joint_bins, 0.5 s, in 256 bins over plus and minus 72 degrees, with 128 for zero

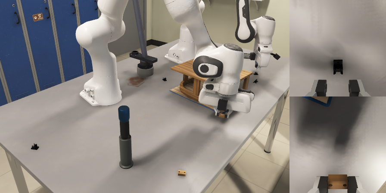R joints 7 29 8 125 -9 26 -82, 592 -206 55, 0 0 -100, 97 25 0, 23. L joints -4 20 -3 144 3 16 -155, 513 419 49, 0 0 -100, 56 -83 0, 28. Camera 939 -1093 620, -58 67 -47, 76 65 0

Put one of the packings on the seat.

132 103 134 137 134 143 138 0 128 128 128 128 128 128 128 90
